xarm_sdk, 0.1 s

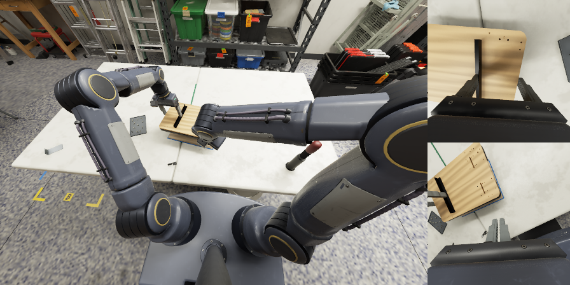R 344 61 206, 32 10 -94, -46 -85 -25, 4. L 563 285 112, -2 -12 -99, 18 98 -12, 86. Base. Camera 41 8 694, 52 5 -85, 10 -100 0
right.set_servo_cartesian([344.4, 60.6, 206.5, -165.3, -13.4, -31.7])
right.set_gripper_position(34)
left.set_servo_cartesian([562.9, 285.2, 111.6, -173.1, 0.1, 169.8])
left.set_gripper_position(662)
base.move(0.0, 0.0, 0.0)

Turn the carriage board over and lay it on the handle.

right.set_servo_cartesian([344.3, 60.8, 206.5, -165.3, -13.5, -31.7])
right.set_gripper_position(56)
left.set_servo_cartesian([562.4, 285.4, 109.4, -172.7, 0.0, 169.8])
left.set_gripper_position(592)
